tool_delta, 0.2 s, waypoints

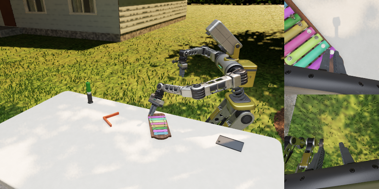R 359 681 1839, -1 100 0, -25 0 97, 40. L 52 788 1324, -39 86 -33, -65 -1 76, 11. Base. Camera 835, -1 43 90, 100 2 0

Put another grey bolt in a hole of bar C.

L499501501499500499497 B500500500
